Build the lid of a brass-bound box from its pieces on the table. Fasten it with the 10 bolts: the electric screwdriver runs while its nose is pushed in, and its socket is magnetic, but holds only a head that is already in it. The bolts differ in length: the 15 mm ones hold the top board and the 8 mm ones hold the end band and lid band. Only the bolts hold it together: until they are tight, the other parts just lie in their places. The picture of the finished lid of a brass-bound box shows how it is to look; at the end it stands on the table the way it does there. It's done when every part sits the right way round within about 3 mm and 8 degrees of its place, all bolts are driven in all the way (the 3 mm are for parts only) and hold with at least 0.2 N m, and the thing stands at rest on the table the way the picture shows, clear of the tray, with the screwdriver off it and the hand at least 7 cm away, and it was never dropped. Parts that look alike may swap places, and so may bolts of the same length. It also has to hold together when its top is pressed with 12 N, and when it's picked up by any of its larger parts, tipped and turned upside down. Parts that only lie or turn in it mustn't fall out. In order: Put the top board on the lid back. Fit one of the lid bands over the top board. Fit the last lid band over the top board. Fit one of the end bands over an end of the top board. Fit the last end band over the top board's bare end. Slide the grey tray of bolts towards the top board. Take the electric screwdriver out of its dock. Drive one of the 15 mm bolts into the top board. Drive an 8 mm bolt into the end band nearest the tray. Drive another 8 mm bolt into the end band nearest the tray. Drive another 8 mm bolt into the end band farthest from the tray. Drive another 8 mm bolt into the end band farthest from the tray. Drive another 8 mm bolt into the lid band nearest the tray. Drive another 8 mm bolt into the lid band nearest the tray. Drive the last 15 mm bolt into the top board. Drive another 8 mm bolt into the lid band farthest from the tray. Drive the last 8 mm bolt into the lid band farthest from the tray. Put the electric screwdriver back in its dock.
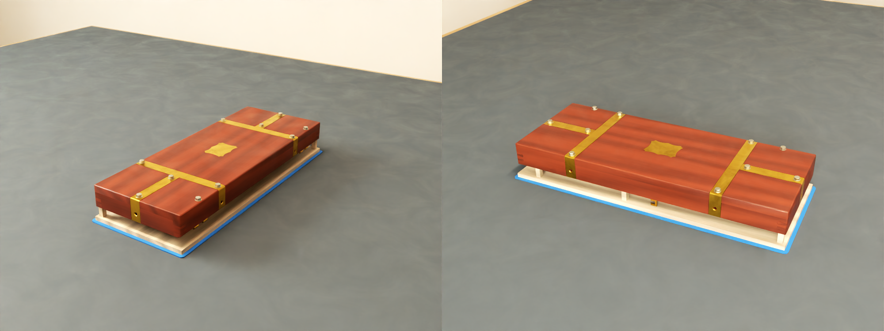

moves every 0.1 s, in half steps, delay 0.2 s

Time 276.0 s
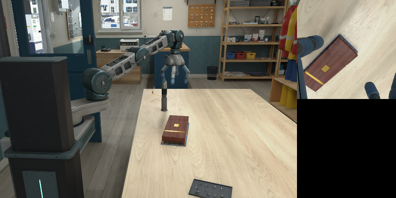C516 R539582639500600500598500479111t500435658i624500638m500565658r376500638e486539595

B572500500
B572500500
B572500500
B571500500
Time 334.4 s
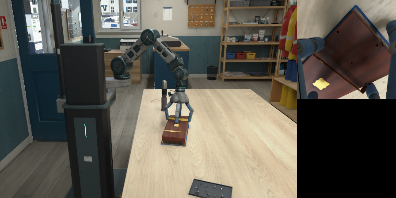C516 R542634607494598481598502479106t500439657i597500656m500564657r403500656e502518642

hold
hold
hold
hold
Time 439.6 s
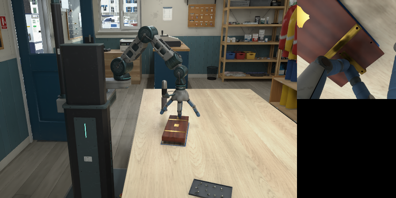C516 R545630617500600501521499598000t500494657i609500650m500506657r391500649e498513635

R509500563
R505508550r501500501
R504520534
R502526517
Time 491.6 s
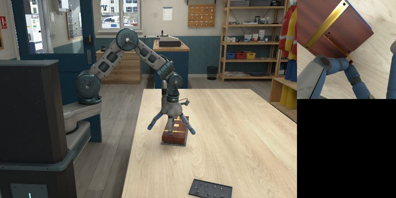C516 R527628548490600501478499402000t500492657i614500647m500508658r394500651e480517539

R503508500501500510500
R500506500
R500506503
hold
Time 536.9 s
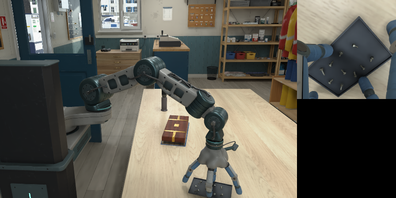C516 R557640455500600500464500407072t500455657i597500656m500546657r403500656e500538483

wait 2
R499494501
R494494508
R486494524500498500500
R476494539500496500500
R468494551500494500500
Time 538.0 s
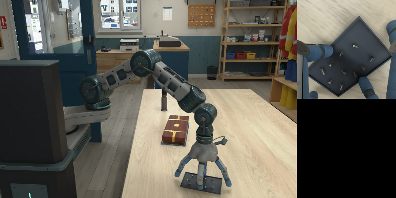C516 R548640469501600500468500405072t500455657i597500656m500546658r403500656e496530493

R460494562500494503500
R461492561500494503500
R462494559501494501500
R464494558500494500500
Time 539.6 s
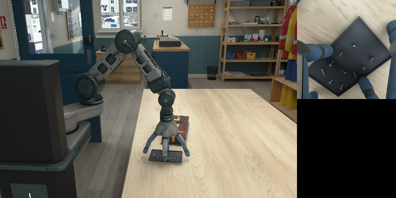C516 R517639519501600500486500401072t500455657i597500656m500546658r403500656e477514525

R476498539
R487502518501498501500
R496506504
R500504500
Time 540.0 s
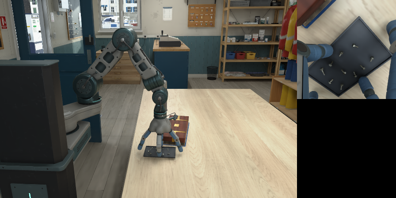C516 R512640527501600500488500401072t500455657i597500656m500546658r403500656e475513530

R500500500
R500498500
hold
hold
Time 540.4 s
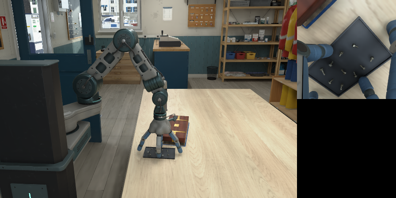C516 R512641527500600500489500401072t500455657i597500656m500546657r403500656e476514530

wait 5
R500504500501500499500t500529489i502500499m500456480r498500499
Rt500516495i512500494m500473491r488500494
R500502500t500498500i519500489m500497499r480500488
Rt500490501i515500491m500508500r481500487
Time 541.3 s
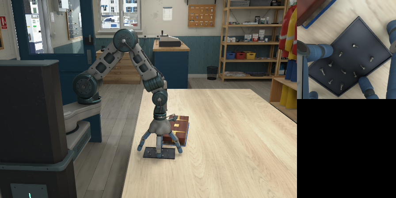C516 R512642527501600499489499401072t500455657i601500654m500546657r399500654e476514531

Rt500489501i512500491m500510500r484500487
Rt500489501i508500493m500511501
Rt500497500i507500494m500509500
Rt500501500i506500495m500505500r498500499
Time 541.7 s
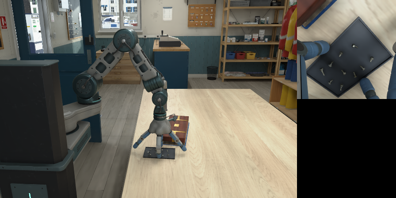C516 R512642527501600500489500401091t500444658i618500643m500554657r378500639e476514530

Rm500499500
hold
Rm500497500
hold
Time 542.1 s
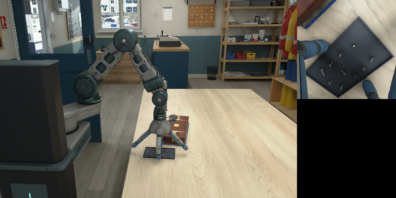C516 R512642527501600500488500401092t500445658i624500638m500556658r376500638e476514530

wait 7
R500492500t500490500m500510500
R500478500
R500462500t500492500m500509500
R501448501t500485500m500516500
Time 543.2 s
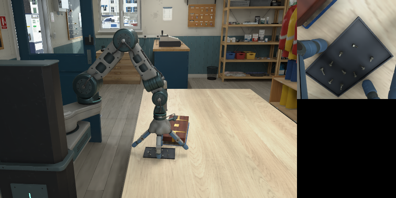C516 R512640527501600500489500401105t500438658i624500638m500562658r376500638e474513530

R505438506t500480500m500521500
R514432515
R525432521t500492499
R534434525
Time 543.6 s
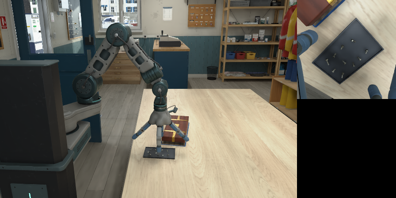C516 R513627528501600500489500401145t500418658i624500638m500581658r376500638e466507532

R537444525
R528460521
R515478513
R505490506
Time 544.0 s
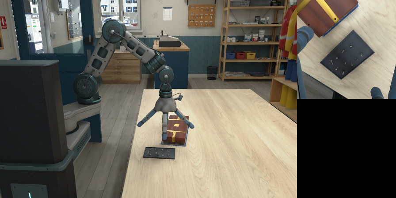C516 R520615533501600500489500401150t500415657i624500638m500584658r376500638e463505534

R501498501
hold
hold
hold
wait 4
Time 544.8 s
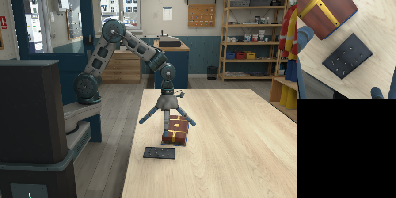C516 R521614534501600500489500401150t500415657i624500638m500584658r376500638e463505535

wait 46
Ri499500501
Rt500498500i494500505m500502500r505500504
Rt500495500i484500512m500505500r516500512
Rt500493500i475500516m500507500r525500516
Rt500494500i476500514m500507500r524500514
hold
Ri492500504r508500504
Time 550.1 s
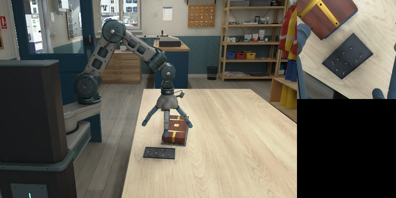C516 R521614534501600500489500401161t500408657i602500654m500592657r398500654e463505535

hold
hold
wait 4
R500496500
R500482500
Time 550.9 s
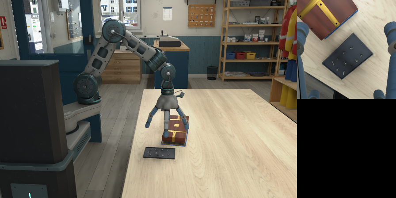C516 R521614534501600500489500401161t500407657i594500658m500594657r406500657e463505535

R503466500
R501446499
R500430500
R499418501
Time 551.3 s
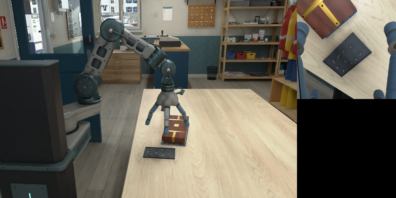C516 R521607534501600500489500401161t500407657i594500658m500594657r406500658e460503534

R500414500
R501420499
R501430499
R501448499
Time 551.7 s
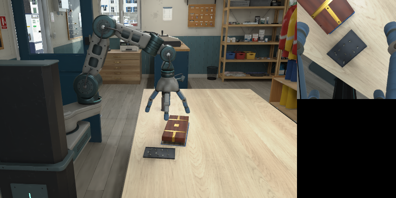C516 R521590534501600500489500401161t500407657i594500658m500594657r406500658e453500534

R501466499
R500484500
hold
hold
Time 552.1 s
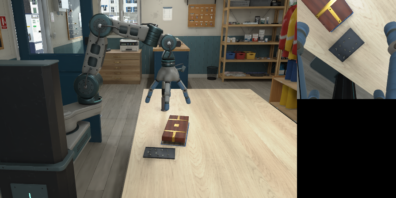C516 R521582534501600500489500401161t500407657i594500658m500594657r406500658e451499534

hold
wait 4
B501500500
B506500502
R500500503 B514500504
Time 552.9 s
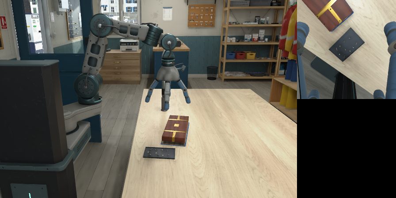C516 R521582534501600500489500401161t500407657i594500658m500594657r406500658e451499534

R498500510500498500500 B522500506
R498500513 B529500509
R497500511 B535500511
R495500510500498500500 B542501513
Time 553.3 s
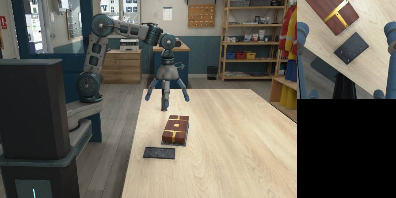C516 R521582546501600500491501400161t500407657i594500658m500594657r406500658e450499544

R497500508 B548501515
R497500508497498500500 B554501515
B558501515
R498500504500498500500 B562501517
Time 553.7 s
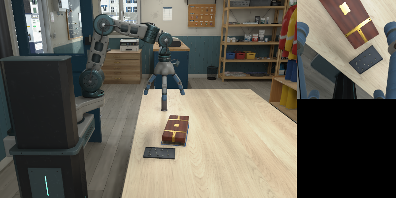C516 R518582573501600500497500400161t500407657i594500658m500594657r406500658e448499568

R498500504 B566501518
R498500504 B568501519
R498500507 B569501519
B570501520
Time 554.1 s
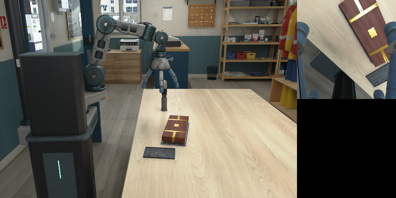C516 R514582609501600500503500400161t500407657i594500658m500594657r406500658e445499599

R499500501 B570501520
B569501520
B567501519
B564501518
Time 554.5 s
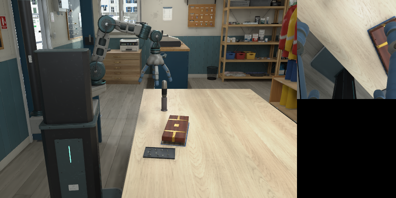C516 R508582647501600500509500400161t500407657i594500658m500594657r406500658e439499633

R500500497 B561501517
B557501516
R502498496 B552501515
R502498493 B546501513
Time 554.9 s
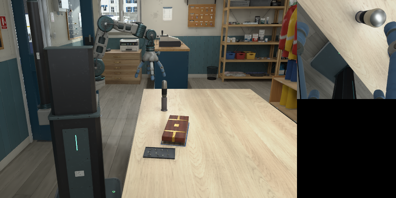C516 R500582680501600500515500401161t500407657i594500658m500594657r406500658e432499662

R503500492500502500500 B540501511
R505500490 B533501508
R506500492500502500500 B526500506
R507500490500502500500 B519500504
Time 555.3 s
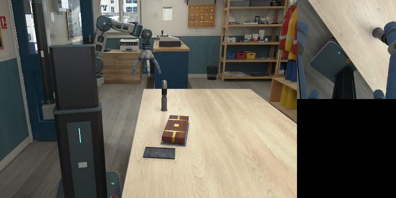C516 R494582701501600500518500402161t500407657i594500658m500594657r406500658e427499680

R506500492 B512500503
R504498493500502500500
R505498490 B500500497
R508500488500504500500 B499500491
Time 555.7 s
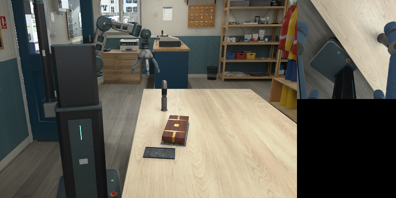C516 R494582706501600500517499401161t500407657i594500658m500594657r406500658e426499686

R510500485500504500500 B500500484
R513500482500504500500 B500500478
R513500479500506500500 B500500472
R513500479500506500500 B500500467
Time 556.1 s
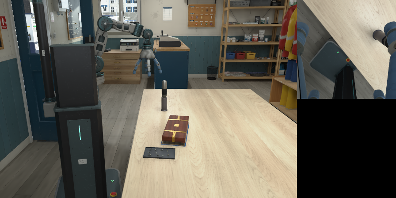C516 R499582698501600499510499401161t500407657i594500658m500594657r406500658e430499684

R512500481500506500500 B500500461
R512500481501506499500 B500500456
R511500479 B500500451
R508500479500504500500 B500500446
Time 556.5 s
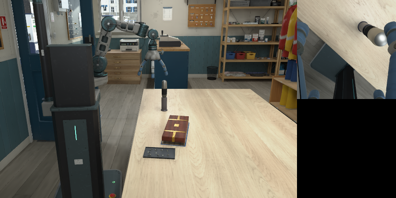C516 R509582681501600500494500400161t500407657i594500658m500594657r406500658e438499677

R506500480500506500500 B500500442
R506500480 B500500438
R505500482500504500500 B500500434
R503500483500504500500 B500500430
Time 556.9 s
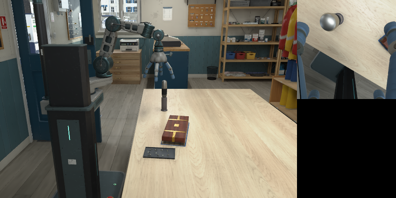C516 R517582655501600500473500404161t500407657i594500658m500594657r406500658e448499667

R502500485500504500500 B500500426
R501500486500504500500 B500500424
R499500487 B500500421
R499500490500502500500 B500500419
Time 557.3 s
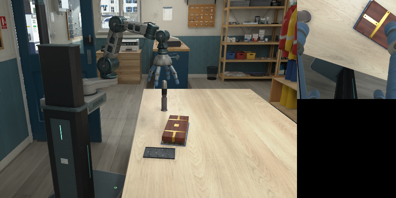C516 R520582623501600499450500414161t500407657i594500658m500594657r406500658e456500652

R499498490500502500500 B500500418
R499498493500502500500 B500500417
R497500494 B500500416
R497500494 B500500415
